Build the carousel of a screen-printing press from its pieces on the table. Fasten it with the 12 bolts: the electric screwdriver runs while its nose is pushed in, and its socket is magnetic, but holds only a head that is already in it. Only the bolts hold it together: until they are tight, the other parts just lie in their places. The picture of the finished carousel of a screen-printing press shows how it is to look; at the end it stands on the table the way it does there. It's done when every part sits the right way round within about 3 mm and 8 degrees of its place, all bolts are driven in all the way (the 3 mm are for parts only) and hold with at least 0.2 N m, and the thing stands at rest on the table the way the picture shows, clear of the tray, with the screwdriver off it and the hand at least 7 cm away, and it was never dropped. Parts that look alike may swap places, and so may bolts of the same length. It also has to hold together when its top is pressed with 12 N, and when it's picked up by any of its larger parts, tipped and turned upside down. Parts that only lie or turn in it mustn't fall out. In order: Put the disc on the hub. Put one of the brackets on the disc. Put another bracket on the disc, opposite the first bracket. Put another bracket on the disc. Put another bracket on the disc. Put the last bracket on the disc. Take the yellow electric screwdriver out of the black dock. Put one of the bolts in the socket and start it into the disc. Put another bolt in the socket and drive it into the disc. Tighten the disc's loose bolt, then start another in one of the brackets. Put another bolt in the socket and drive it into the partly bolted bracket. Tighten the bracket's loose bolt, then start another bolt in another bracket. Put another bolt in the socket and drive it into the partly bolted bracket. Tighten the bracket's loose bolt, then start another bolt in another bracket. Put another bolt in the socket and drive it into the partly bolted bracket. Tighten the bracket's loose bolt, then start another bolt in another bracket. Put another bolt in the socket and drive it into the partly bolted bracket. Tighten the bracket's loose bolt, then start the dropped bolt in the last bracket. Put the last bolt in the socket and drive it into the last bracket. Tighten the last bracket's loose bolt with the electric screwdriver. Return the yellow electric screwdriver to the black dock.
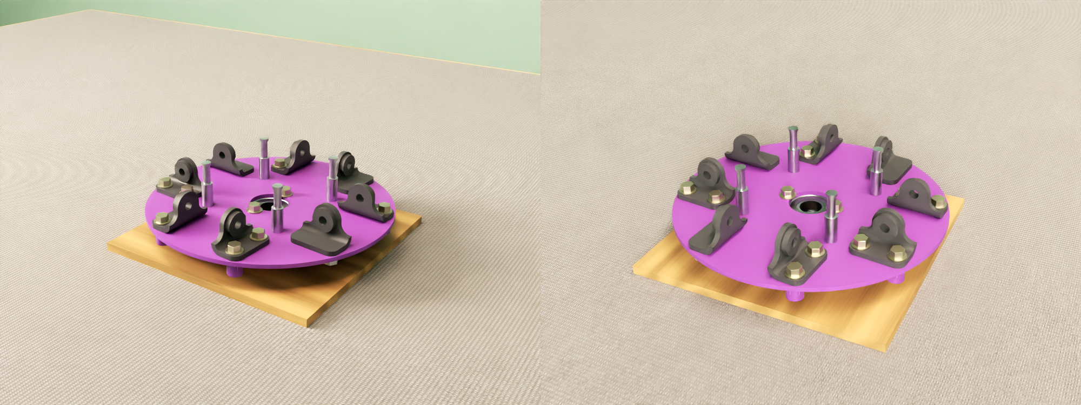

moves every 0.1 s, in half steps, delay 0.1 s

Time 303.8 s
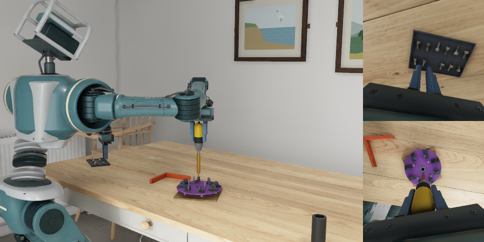C508 R519582670499600500595501467036e507538596 L404628795499600499464500593012e340561758

R498530492
R499528496
R501524498
R501522498
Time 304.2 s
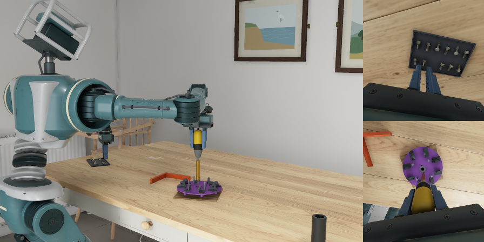C508 R519589669499600500595501467036e507541595 L404628795499600499464500593012e340561758

R500516500
R500506500
hold
hold
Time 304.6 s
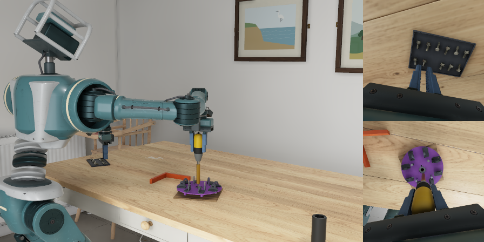C508 R519591669499600500595501467036e507541595 L404628795499600499464500593012e340561758

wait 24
R498498501 L500508500
L500518500
L500524500
R500500500 L501524502
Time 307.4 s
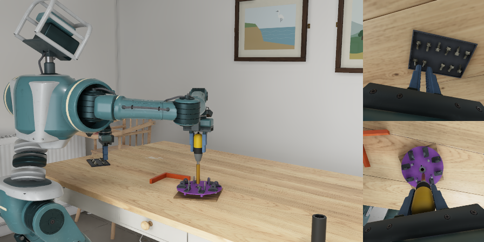C508 R519591669499600500594501467036e507541595 L404630795499600499464500593012e341562758

L500518500
L500510500
R498498501 L500506500
L499506498
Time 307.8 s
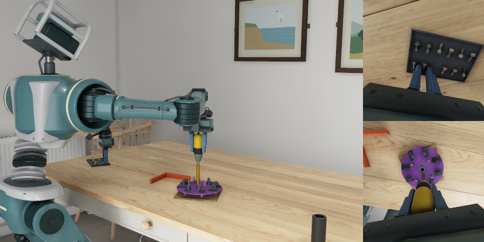C508 R519591669499600500595501467036e507542595 L404634796499600499464500593012e342563758

L499504498
R500498500
L498500501500500500488
hold
